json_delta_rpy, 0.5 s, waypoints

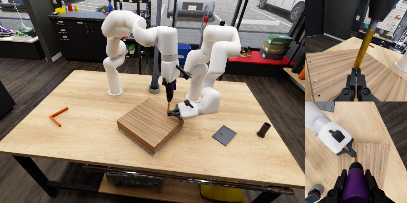R 447 119 348, 8 14 -99, 86 -52 0, 36. L 438 141 159, 23 -97 -9, -93 -25 28, 2. Camera 1147 87 807, -78 -7 -63, -11 99 3

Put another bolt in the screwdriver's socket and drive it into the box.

{"right": {"position": {"x": -0.6, "y": -0.1, "z": 0.8}, "rotation": {"roll": 0.2, "pitch": -0.1, "yaw": 0.0}, "grip": 0.00}, "left": {"position": {"x": 3.6, "y": 1.0, "z": 1.6}, "rotation": {"roll": 4.8, "pitch": -15.1, "yaw": -1.2}, "grip": 0.00}}
